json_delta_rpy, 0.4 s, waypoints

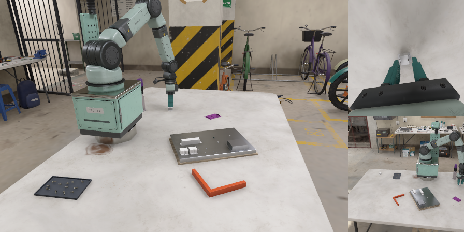R 166 383 799, 0 0 -100, -27 96 0, 34. Camera 550 -932 1271, -25 89 -37, 97 26 -2

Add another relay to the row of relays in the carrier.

{"arm": {"position": {"x": -0.3, "y": -3.6, "z": -19.1}, "rotation": {"roll": -0.1, "pitch": 0.0, "yaw": 0.0}}}
